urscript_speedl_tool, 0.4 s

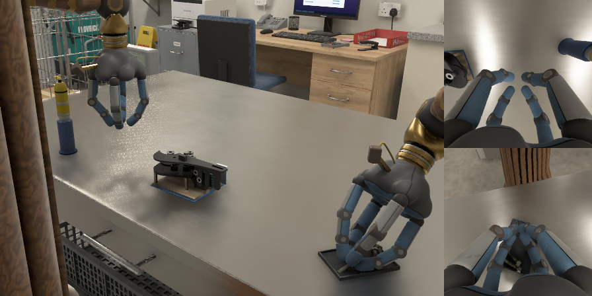R 224 463 671, -56 72 -40, 1 50 87, 6, tips 0 -9 180, 11 2 180, 2 17 178, -18 -2 178. L -251 381 1130, 0 100 0, -100 0 -8, 29, tips 0 24 179, 24 0 179, 0 -24 179, -23 1 179. Base. Camera 488, 0 37 93, 100 -1 0

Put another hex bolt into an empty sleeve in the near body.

speedl(in_tool([0.010, -0.010, -0.013, 0.00, 0.00, 0.00]), a=5) # right
rq_move(255) # right
set_thumb([0.000, 0.000, 0.000]) # right
set_index([0.000, 0.000, -0.003]) # right
set_middle([0.000, 0.000, 0.000]) # right
set_ring([0.000, 0.000, 0.000]) # right
speedl(in_tool([0.000, 0.000, 0.000, 0.00, 0.00, 0.00]), a=5) # left
rq_move(218) # left
set_thumb([0.000, 0.000, 0.000]) # left
set_index([0.000, 0.000, 0.000]) # left
set_middle([0.000, 0.000, 0.000]) # left
set_ring([0.000, 0.000, 0.000]) # left
set_base([0.000, 0.000, 0.000])
